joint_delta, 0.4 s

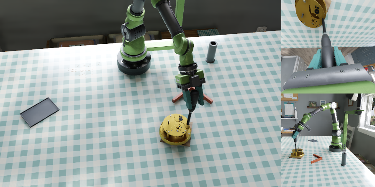R joints -31 11 -7 107 -15 32 5, 460 188 978, 56 16 -82, -28 96 -1, 39. Camera 1229 -98 1974, -64 7 -76, 11 99 0

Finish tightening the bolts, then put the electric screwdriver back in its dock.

R501503500504504493503490
